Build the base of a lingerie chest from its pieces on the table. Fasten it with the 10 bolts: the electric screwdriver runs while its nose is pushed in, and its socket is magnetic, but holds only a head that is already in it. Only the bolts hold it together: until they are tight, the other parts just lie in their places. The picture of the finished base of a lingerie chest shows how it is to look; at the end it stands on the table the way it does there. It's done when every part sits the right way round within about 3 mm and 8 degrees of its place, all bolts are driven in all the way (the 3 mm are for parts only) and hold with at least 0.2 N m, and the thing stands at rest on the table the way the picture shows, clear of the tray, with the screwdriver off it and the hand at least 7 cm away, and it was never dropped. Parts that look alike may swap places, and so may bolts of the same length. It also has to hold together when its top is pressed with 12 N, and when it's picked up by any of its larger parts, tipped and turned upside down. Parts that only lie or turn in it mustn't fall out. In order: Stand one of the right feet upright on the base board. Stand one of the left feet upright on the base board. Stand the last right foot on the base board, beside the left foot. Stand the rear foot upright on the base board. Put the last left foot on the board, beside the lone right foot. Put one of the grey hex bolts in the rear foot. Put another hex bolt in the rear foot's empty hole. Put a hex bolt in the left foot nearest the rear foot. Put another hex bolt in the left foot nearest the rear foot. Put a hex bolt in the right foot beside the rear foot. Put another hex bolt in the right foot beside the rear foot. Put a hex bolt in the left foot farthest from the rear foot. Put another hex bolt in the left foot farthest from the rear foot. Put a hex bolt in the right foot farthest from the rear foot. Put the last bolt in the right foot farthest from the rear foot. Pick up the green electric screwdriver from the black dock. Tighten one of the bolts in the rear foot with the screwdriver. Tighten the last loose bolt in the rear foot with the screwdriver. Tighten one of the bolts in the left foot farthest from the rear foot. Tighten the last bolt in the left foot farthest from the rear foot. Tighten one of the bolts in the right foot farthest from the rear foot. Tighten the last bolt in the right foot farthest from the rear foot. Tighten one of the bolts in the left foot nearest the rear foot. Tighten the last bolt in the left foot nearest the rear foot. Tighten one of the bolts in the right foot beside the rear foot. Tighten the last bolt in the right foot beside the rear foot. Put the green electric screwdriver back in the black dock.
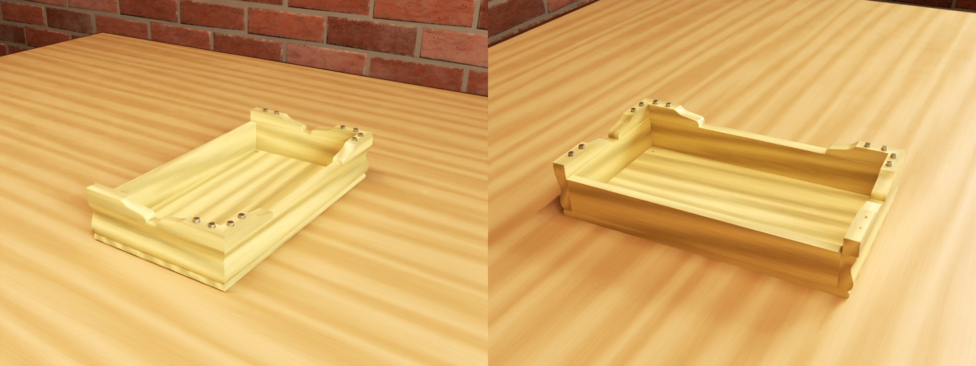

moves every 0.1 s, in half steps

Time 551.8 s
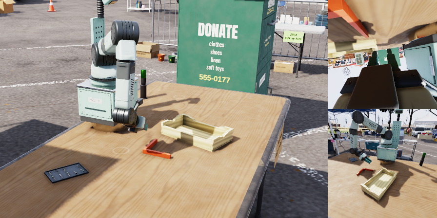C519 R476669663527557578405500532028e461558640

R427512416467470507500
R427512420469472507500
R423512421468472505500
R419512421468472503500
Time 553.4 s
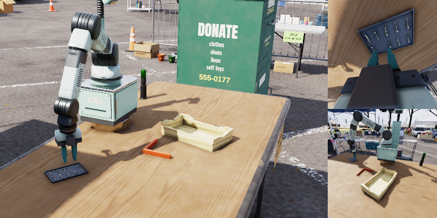C519 R405682603498600505411501455028e422552637

R469518482489492496500
R489506496496498499500
hold
R500500500
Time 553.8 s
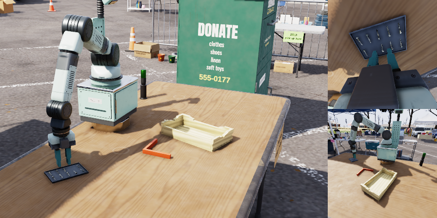C519 R401684601500600500413500451028e415554637

hold
hold
hold
hold
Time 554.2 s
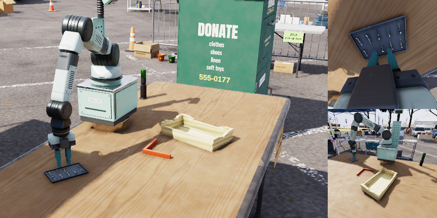C519 R401684601500600500413500451028e415554637

hold
hold
hold
hold
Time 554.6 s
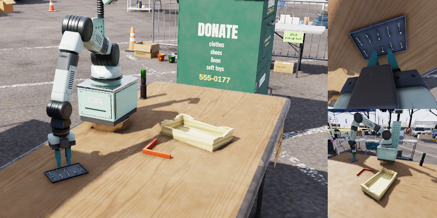C519 R401684601500600500413500451028e415554637

hold
hold
hold
hold
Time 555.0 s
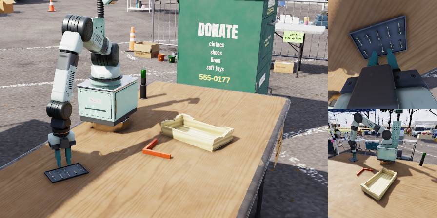C519 R401684601500600500413500451028e415554637

hold
hold
hold
hold
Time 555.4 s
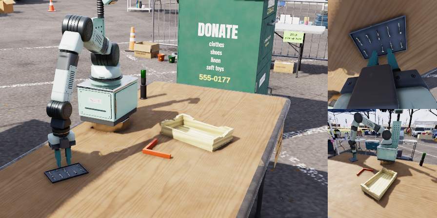C519 R401684601500600500413500451028e415554637

hold
hold
hold
hold
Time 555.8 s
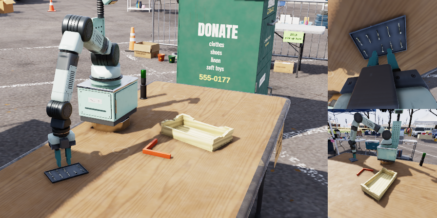C519 R401684601500600500413500451028e415554637

hold
hold
hold
hold
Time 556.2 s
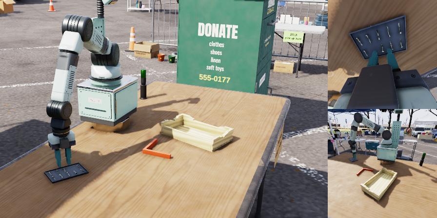C519 R401684601500600500413500451028e415554637

hold
hold
hold
hold
